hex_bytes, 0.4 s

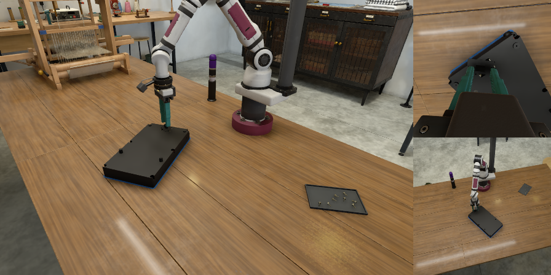R -150 467 892, 0 100 0, 53 0 -85, 29. Camera 538, 1 52 86, 100 -1 0

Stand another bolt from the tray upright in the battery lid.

778B476F982280E25CDD5
